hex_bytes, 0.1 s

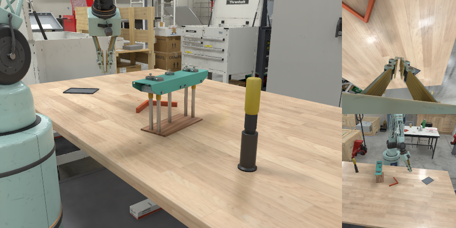R -276 217 1373, -12 90 42, -97 -1 -25, 8. Base. Camera 371, 0 30 96, 100 0 0

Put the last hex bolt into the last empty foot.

8567DF7A181683E843F57800800800
